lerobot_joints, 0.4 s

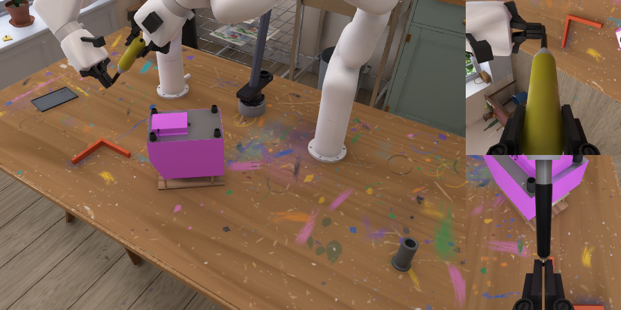R joints -73 -25 50 133 56 94 -131, 426 -261 261, 0 70 -71, 100 0 0, 2. L joints 74 -13 -25 116 12 36 -130, 425 -97 419, 28 -61 -74, -7 76 -65, 33. Camera 1132 648 928, -63 -41 -66, -55 84 1
{"right_j1.pos": -72.6, "right_j2.pos": -25.3, "right_j3.pos": 50.1, "right_j4.pos": 132.9, "right_j5.pos": 56.4, "right_j6.pos": 93.6, "right_j7.pos": -131.2, "right_grip.pos": 2, "left_j1.pos": 73.8, "left_j2.pos": -12.7, "left_j3.pos": -25.2, "left_j4.pos": 115.6, "left_j5.pos": 11.8, "left_j6.pos": 35.8, "left_j7.pos": -130.0, "left_grip.pos": 37}

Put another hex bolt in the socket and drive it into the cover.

{"right_j1.pos": -72.2, "right_j2.pos": -25.9, "right_j3.pos": 50.2, "right_j4.pos": 133.0, "right_j5.pos": 56.7, "right_j6.pos": 93.5, "right_j7.pos": -130.7, "right_grip.pos": 0, "left_j1.pos": 72.6, "left_j2.pos": -11.8, "left_j3.pos": -23.8, "left_j4.pos": 114.7, "left_j5.pos": 10.5, "left_j6.pos": 37.1, "left_j7.pos": -123.2, "left_grip.pos": 0}
